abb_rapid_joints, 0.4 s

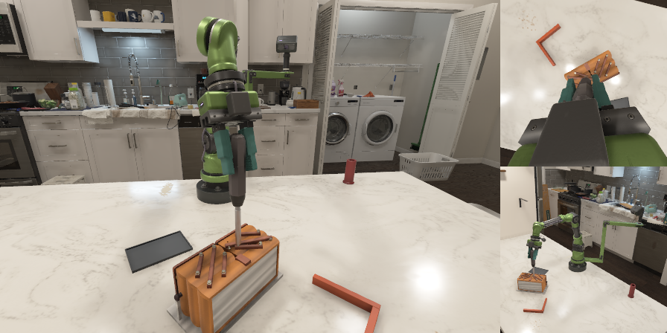R joints 16 15 -33 86 -2 74 -52, 374 -303 282, 32 -13 -94, -36 -93 0, 33. Camera 634 -599 417, -59 74 -33, 78 62 0
MoveAbsJ [15.7,15.5,-32.9,86.2,-2.1,74.2,-51.6], vmax, fine, tool0;
g_MoveTo 33.0;

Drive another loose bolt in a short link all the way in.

MoveAbsJ [15.9,15.7,-32.8,86.8,-1.5,73.5,-51.7], vmax, fine, tool0;
g_MoveTo 23.0;
